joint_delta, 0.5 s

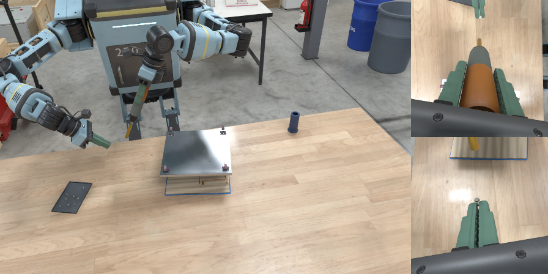R joints 85 51 -85 94 -64 57 -67, 474 -161 183, -6 68 -73, 99 10 2, 2. L joints 102 24 -74 97 -85 79 -33, 469 -10 357, 4 -44 -90, -96 24 -16, 34. Torso joints 487. Base. Camera 1445 56 927, -77 12 -62, 18 98 -4

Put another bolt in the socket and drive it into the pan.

R499499504505506495511498 L483469500494478461520466 B500500500
